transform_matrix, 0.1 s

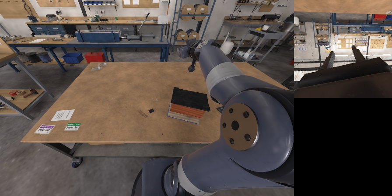R 616 -59 501, 97 5 -24, -12 95 -29, 56. Base. Head 0 45. Camera 22 153 698, 70 0 -71, 0 -100 0
matrix: -0.217 -0.122 0.969 0.616 -0.306 0.951 0.051 -0.059 -0.927 -0.285 -0.243 0.501; gripper: 0.056
base: 0.000 0.000 0.000
head: -0.001 0.792

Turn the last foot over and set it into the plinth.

matrix: -0.268 -0.196 0.943 0.628 -0.311 0.944 0.108 -0.034 -0.912 -0.264 -0.314 0.455
